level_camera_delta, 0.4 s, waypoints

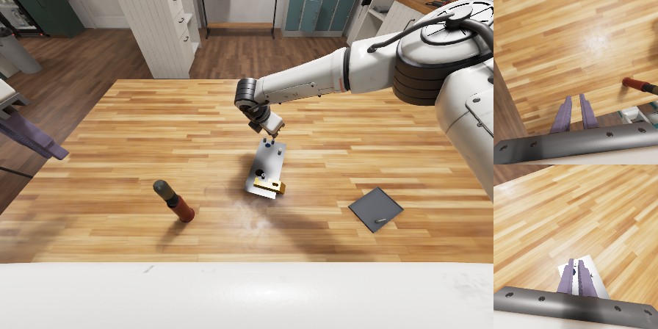R 99 444 455, 36 85 39, 69 3 -72, 11. L -442 292 238, 0 100 0, 99 0 -14, 20. Base. Head 0 55. Camera 524, 0 82 57, 100 0 0

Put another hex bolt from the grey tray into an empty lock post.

R499503501501499500496 L500500500 B500500500
